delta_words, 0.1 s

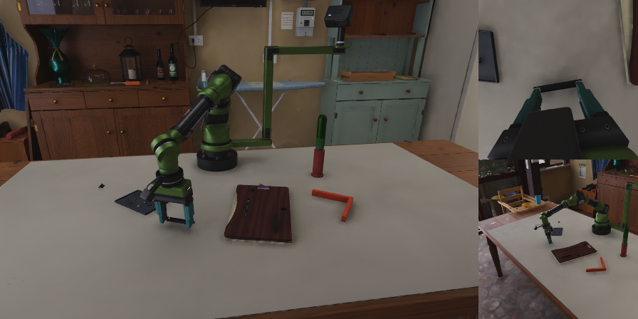R -175 477 773, 3 99 11, 96 1 -29, 71. Camera 507, 0 36 93, 100 0 0

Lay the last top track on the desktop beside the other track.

R right 1 up 2 near 5 tipnear 3 ccw 9 close 4
